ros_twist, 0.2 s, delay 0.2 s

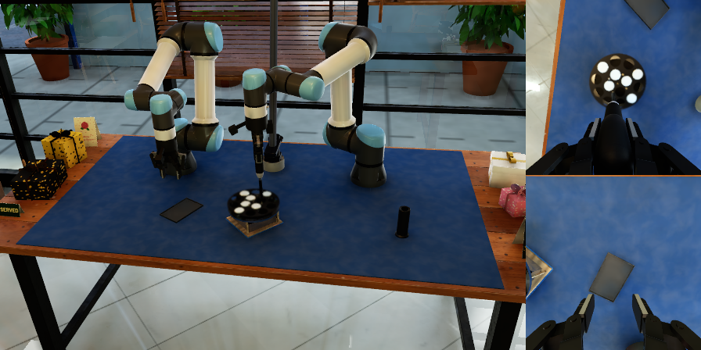R 434 -305 950, 1 0 -100, 0 -100 0, 52. L 444 34 1055, -2 0 -100, -97 -26 2, 34. Camera 2000 385 1867, -85 -19 -49, -19 98 -4

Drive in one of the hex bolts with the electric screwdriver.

right_twist: {linear: {x: 0.000, y: 0.000, z: 0.000}, angular: {x: 0.00, y: 0.00, z: 0.00}}
right_gripper: {position: 0.052}
left_twist: {linear: {x: 0.000, y: 0.000, z: -0.002}, angular: {x: 0.00, y: 0.00, z: 0.00}}
left_gripper: {position: 0.025}
